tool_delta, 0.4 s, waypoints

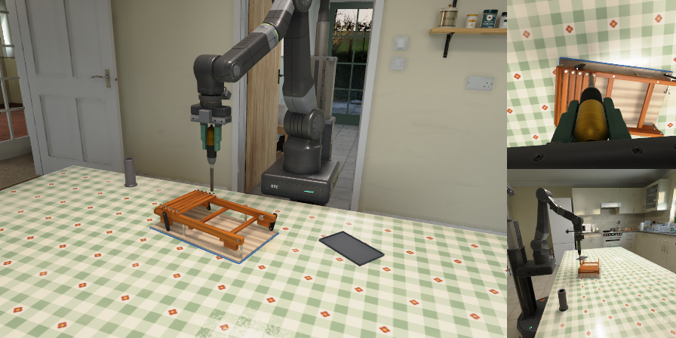R -119 276 1053, 0 100 0, 93 0 -36, 29. Base. Camera 504, 1 31 95, 100 -3 0

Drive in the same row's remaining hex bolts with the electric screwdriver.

R501505504500500501491 B500500500
